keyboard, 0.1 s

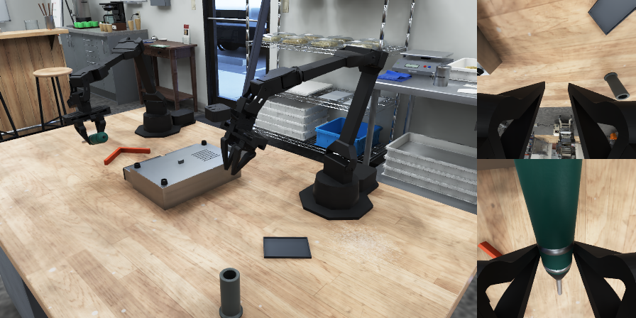R -509 459 1189, 6 100 0, -73 4 -68, 37. L -28 391 806, -37 91 -20, 54 3 -84, 30. Camera 587, -1 41 91, 100 2 0

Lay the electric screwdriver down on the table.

R> a18 f6 w10 i2 e2 j2 x10 L> d1 r1 s2 k1
